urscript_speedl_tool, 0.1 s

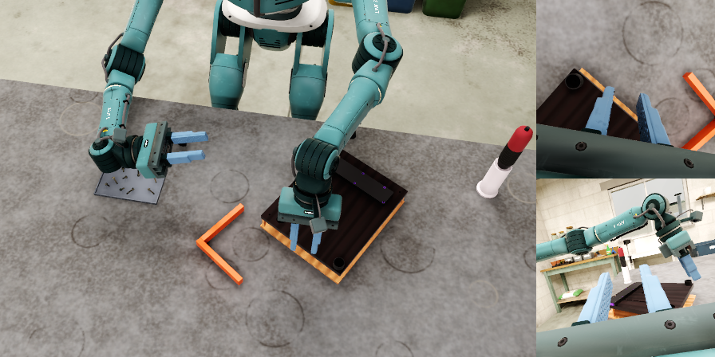R -133 881 643, 96 -27 -8, -8 0 -100, 35. L 74 960 463, -6 95 -31, -99 0 17, 29. Base. Camera 1830, 0 84 54, 100 0 0

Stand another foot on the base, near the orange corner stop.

speedl(in_tool([0.000, 0.000, 0.000, 0.00, 0.00, 0.00]), a=5) # right
rq_move(174) # right
speedl(in_tool([0.000, 0.000, 0.000, 0.00, 0.00, 0.00]), a=5) # left
rq_move(187) # left
set_base([0.000, -0.089, 0.00])
